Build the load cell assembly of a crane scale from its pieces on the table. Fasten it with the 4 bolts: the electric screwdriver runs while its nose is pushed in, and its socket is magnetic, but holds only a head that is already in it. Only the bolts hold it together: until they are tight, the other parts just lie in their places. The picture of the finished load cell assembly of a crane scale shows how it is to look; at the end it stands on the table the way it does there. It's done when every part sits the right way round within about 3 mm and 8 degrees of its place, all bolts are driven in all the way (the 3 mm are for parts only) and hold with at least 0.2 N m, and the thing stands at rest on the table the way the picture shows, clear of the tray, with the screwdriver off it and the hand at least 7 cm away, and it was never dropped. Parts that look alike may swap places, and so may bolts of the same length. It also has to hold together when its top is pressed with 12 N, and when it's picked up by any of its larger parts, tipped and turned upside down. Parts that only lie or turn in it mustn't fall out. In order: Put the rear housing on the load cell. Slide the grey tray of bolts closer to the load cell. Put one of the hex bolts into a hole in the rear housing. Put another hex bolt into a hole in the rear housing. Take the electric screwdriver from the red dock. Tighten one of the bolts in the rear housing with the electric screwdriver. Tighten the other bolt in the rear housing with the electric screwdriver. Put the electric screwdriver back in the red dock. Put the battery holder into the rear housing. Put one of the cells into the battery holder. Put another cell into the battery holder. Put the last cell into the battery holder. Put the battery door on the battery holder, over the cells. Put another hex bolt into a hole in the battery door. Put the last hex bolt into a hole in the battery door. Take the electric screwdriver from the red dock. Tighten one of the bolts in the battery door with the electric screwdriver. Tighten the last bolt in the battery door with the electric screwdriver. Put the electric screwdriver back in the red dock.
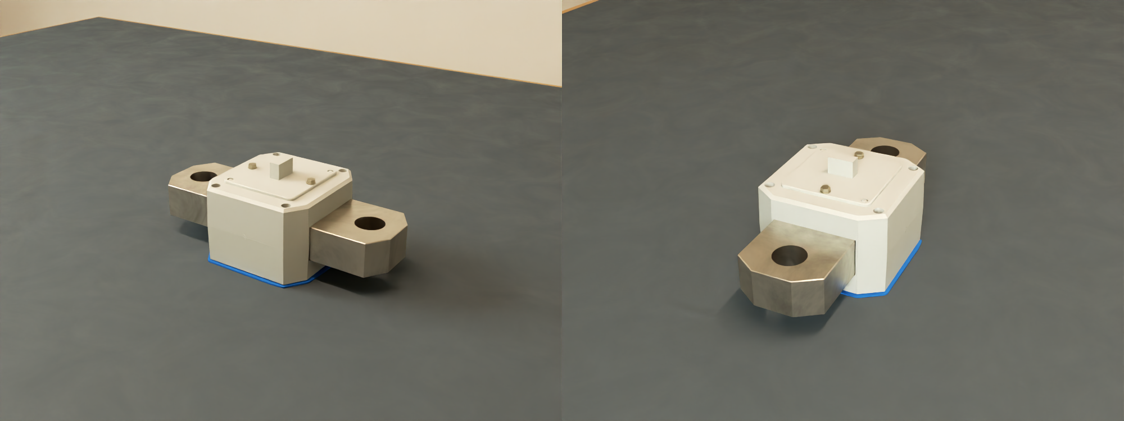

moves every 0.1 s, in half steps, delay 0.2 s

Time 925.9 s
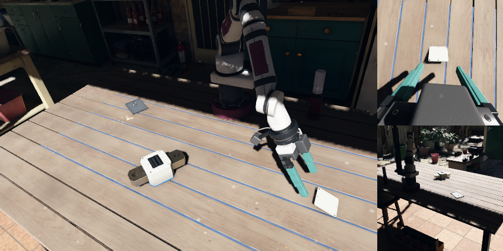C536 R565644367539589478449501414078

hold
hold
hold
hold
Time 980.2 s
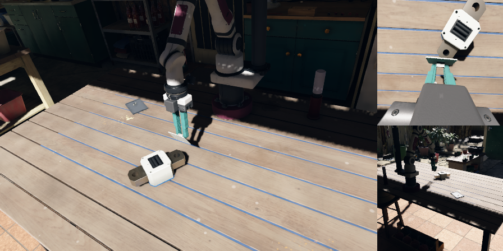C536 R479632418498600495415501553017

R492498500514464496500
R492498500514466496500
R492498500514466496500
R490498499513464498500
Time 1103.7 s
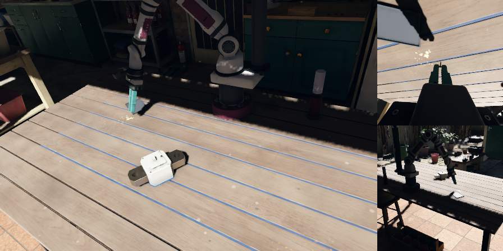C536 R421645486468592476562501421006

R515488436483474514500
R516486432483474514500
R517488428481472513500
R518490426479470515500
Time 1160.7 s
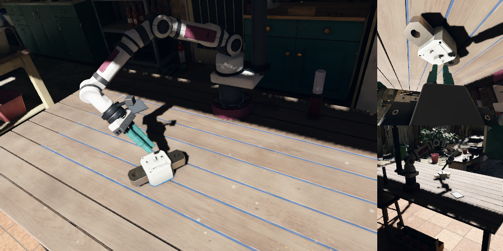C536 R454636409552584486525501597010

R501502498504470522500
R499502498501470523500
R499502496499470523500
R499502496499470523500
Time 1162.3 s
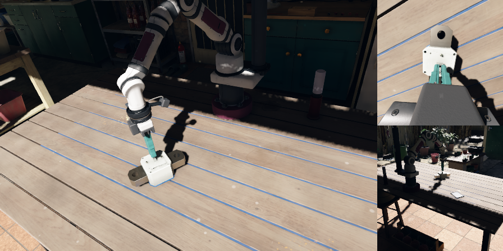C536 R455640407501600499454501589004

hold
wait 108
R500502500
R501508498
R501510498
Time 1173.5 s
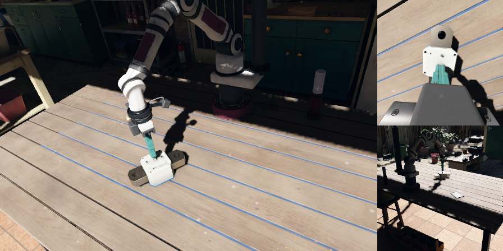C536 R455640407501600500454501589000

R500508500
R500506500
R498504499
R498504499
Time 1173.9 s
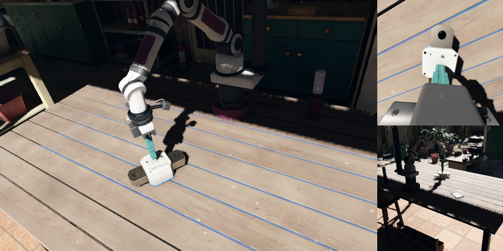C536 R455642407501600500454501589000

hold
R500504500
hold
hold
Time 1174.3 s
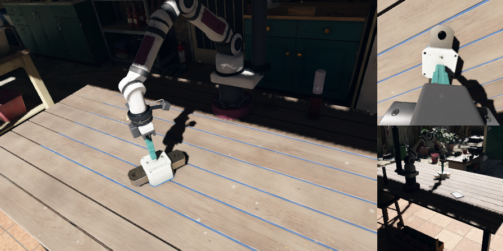C536 R455642407501600499453501589000

hold
hold
hold
hold
hold
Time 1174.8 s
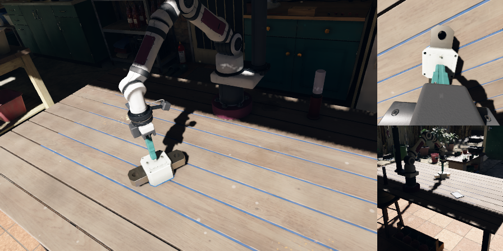C536 R455642407501600499454501589000

R502502501500498500500
R502504499500496500500
hold
R502504501501496498500
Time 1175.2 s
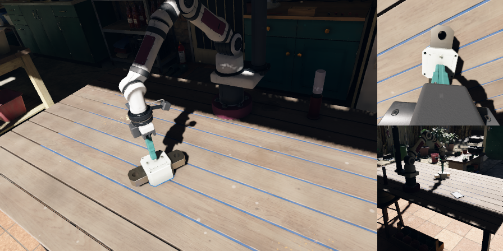C536 R455642407501600499453501588000

R504502501501496498500
R504502499500496500500
R504500499500496500500
hold
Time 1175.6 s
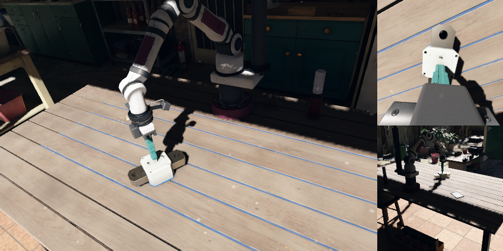C536 R455642407501600500450501587000

hold
hold
hold
hold
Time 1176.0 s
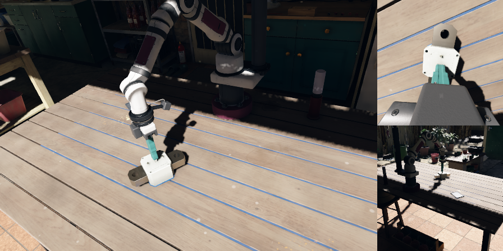C536 R456642407501600500449501586000

hold
hold
hold
hold
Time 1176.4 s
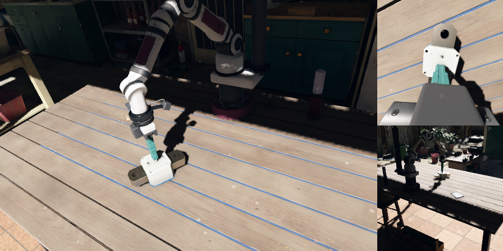C536 R456642407501600500449501586000

hold
hold
hold
hold
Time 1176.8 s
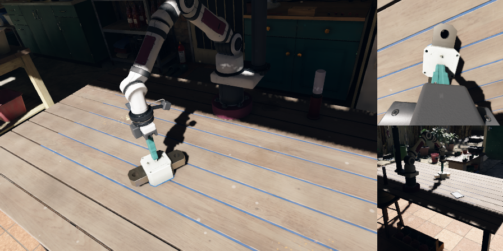C536 R456642407501600500449501586000

hold
hold
hold
hold
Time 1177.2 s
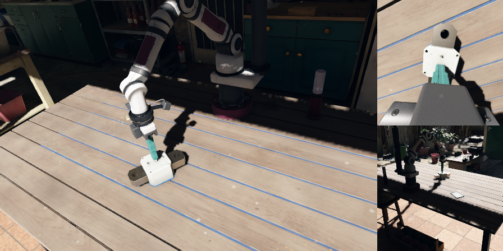C536 R456642407501600500449501586000

hold
hold
hold
hold
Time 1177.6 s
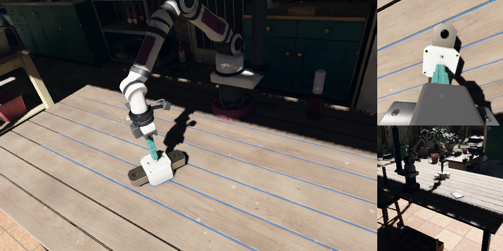C536 R456642407501600500449501586000

hold
hold
hold
hold
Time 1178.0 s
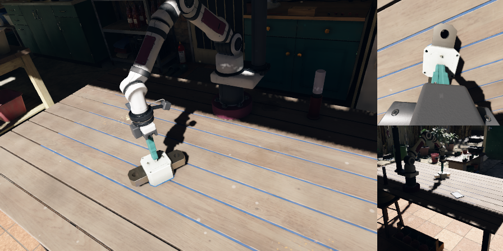C536 R456642407501600500449501586000

hold
hold
hold
hold
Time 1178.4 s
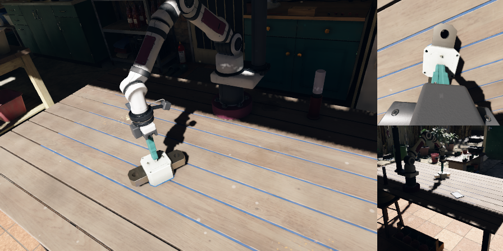C536 R456642407501600500449501586000

hold
hold
hold
hold
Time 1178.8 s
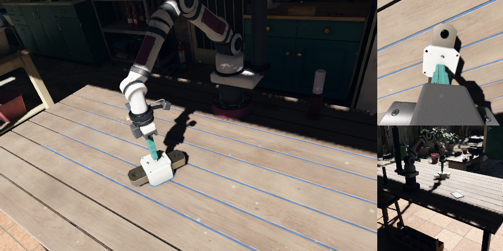C536 R456642407501600500449501586000

hold
hold
hold
hold
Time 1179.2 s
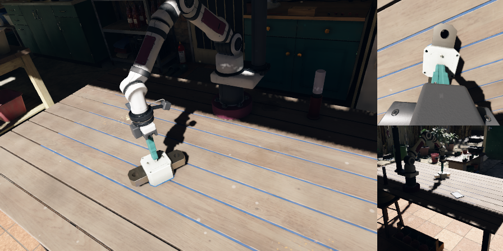C536 R456642407501600500449501586000

hold
hold
hold
hold
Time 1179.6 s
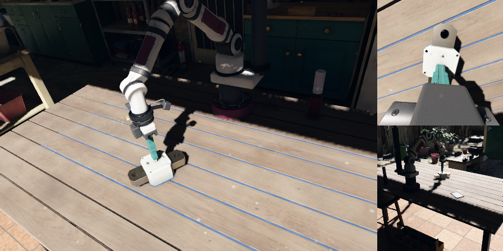C536 R456642407501600500449501586000

hold
hold
hold
hold
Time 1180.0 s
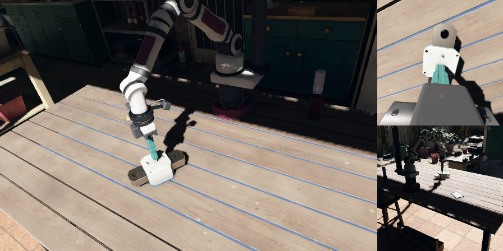C536 R456642407501600500449501586000

hold
hold
hold
hold
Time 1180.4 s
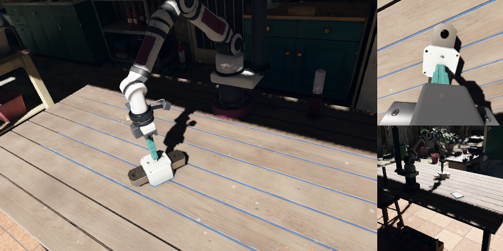C536 R456642407501600500449501586000

hold
hold
hold
hold
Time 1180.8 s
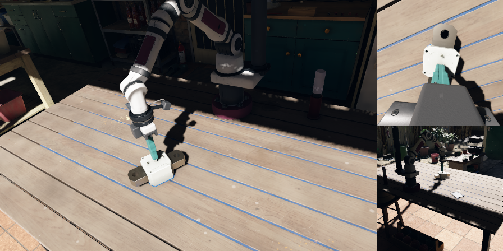C536 R456642407501600500449501586000

hold
hold
hold
hold
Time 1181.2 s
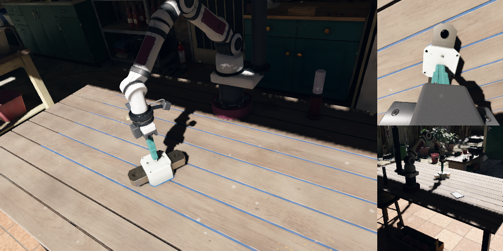C536 R456642407501600500449501586000

hold
hold
hold
hold
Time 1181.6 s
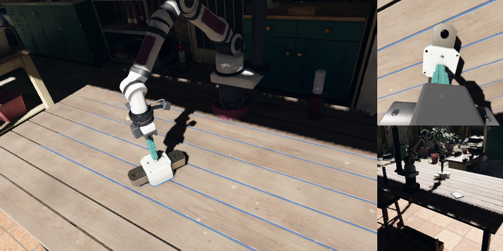C536 R456642407501600500449501586000

hold
hold
hold
hold
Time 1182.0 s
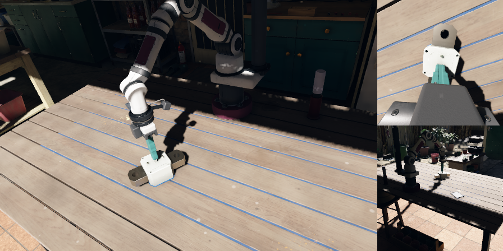C536 R456642407501600500449501586000

hold
hold
hold
hold
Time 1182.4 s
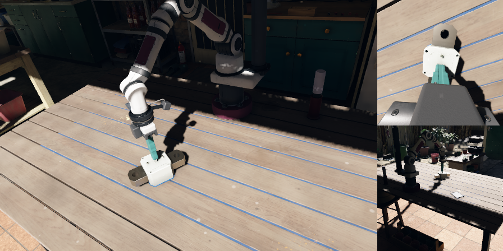C536 R456642407501600500449501586000

hold
hold
hold
hold
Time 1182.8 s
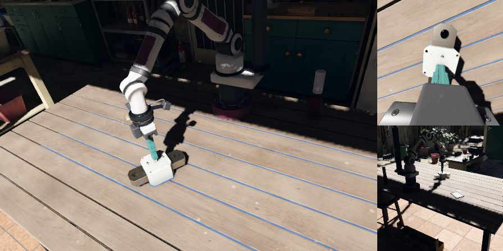C536 R456642407501600500449501586000

hold
hold
hold
hold
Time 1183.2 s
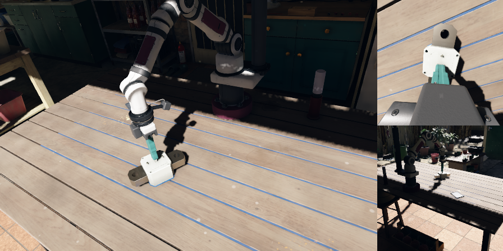C536 R456642407501600500449501586000

hold
hold
hold
hold
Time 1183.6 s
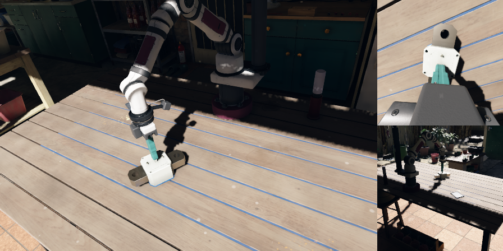C536 R456642407501600500449501586000

hold
hold
hold
hold
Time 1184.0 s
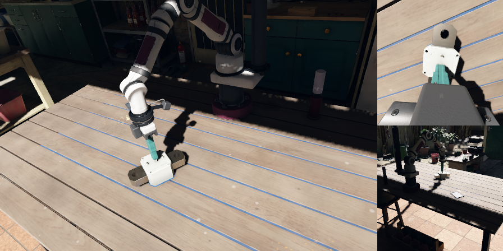C536 R456642407501600500449501586000

hold
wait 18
R500498500
R500492500
R500484500500500500528
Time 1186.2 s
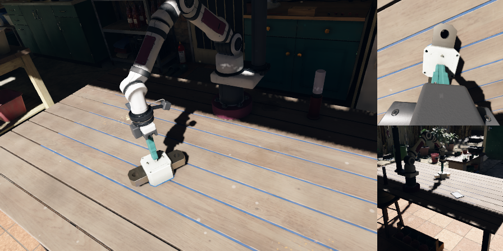C536 R456642407501600500449501586000

R500474500
R500468500500500500540
R501470498500500500540
R501476498500500500533
